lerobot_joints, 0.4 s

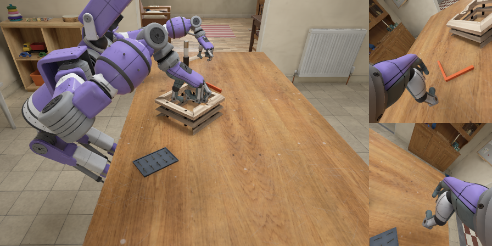R joints 133 78 -67 122 -101 93 -129, 471 -320 272, 0 0 -100, 99 -17 0, 26, tips 16 18 106, 16 75 107, 6 44 74, -10 40 66. L joints 113 61 -63 53 107 -81 -59, 591 449 140, 0 0 -100, -67 74 0, 26, tips 16 -18 107, 16 -75 108, 7 -44 74, -10 -40 66. Torso joints 304. Base. Camera 438 -973 638, 2 83 -56, 100 -2 1
{"right_j1.pos": 132.9, "right_j2.pos": 77.8, "right_j3.pos": -66.7, "right_j4.pos": 121.8, "right_j5.pos": -101.4, "right_j6.pos": 93.2, "right_j7.pos": -129.4, "right_grip.pos": 27, "right_thumb_x.pos": 16.4, "right_thumb_y.pos": 18.2, "right_thumb_z.pos": 106.2, "right_index_x.pos": 16.3, "right_index_y.pos": 75.2, "right_index_z.pos": 107.4, "right_middle_x.pos": 6.2, "right_middle_y.pos": 43.5, "right_middle_z.pos": 74.3, "right_ring_x.pos": -10.0, "right_ring_y.pos": 40.3, "right_ring_z.pos": 65.8, "left_j1.pos": 113.5, "left_j2.pos": 61.3, "left_j3.pos": -63.1, "left_j4.pos": 52.7, "left_j5.pos": 106.6, "left_j6.pos": -80.8, "left_j7.pos": -58.6, "left_grip.pos": 28, "left_thumb_x.pos": 16.0, "left_thumb_y.pos": -17.9, "left_thumb_z.pos": 106.6, "left_index_x.pos": 16.2, "left_index_y.pos": -75.1, "left_index_z.pos": 107.5, "left_middle_x.pos": 6.5, "left_middle_y.pos": -43.7, "left_middle_z.pos": 74.2, "left_ring_x.pos": -9.8, "left_ring_y.pos": -40.4, "left_ring_z.pos": 65.8, "t1.pos": 303.6, "forward.pos": 0.0, "left.pos": 0.0, "turn_left.pos": 0.0}

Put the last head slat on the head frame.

{"right_j1.pos": 132.8, "right_j2.pos": 78.0, "right_j3.pos": -66.7, "right_j4.pos": 121.9, "right_j5.pos": -101.3, "right_j6.pos": 93.1, "right_j7.pos": -129.5, "right_grip.pos": 28, "right_thumb_x.pos": 15.5, "right_thumb_y.pos": 18.4, "right_thumb_z.pos": 106.1, "right_index_x.pos": 16.0, "right_index_y.pos": 75.0, "right_index_z.pos": 107.4, "right_middle_x.pos": 6.2, "right_middle_y.pos": 44.0, "right_middle_z.pos": 74.1, "right_ring_x.pos": -10.1, "right_ring_y.pos": 40.8, "right_ring_z.pos": 65.5, "left_j1.pos": 113.5, "left_j2.pos": 61.4, "left_j3.pos": -63.1, "left_j4.pos": 53.1, "left_j5.pos": 106.6, "left_j6.pos": -80.8, "left_j7.pos": -58.3, "left_grip.pos": 28, "left_thumb_x.pos": 15.9, "left_thumb_y.pos": -17.8, "left_thumb_z.pos": 106.7, "left_index_x.pos": 16.3, "left_index_y.pos": -75.1, "left_index_z.pos": 106.9, "left_middle_x.pos": 6.5, "left_middle_y.pos": -43.7, "left_middle_z.pos": 74.1, "left_ring_x.pos": -9.8, "left_ring_y.pos": -40.2, "left_ring_z.pos": 65.4, "t1.pos": 303.6, "forward.pos": 9.5, "left.pos": 69.1, "turn_left.pos": 0.0}
